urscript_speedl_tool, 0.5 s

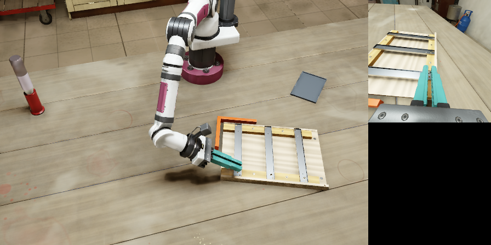R 153 855 607, 88 46 -9, -10 0 -99, 6. Camera 1668, 0 74 67, 100 0 0

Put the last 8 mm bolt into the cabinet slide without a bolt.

speedl(in_tool([-0.004, 0.001, 0.001, 0.00, 0.01, 0.02]), a=5)
rq_move(244)
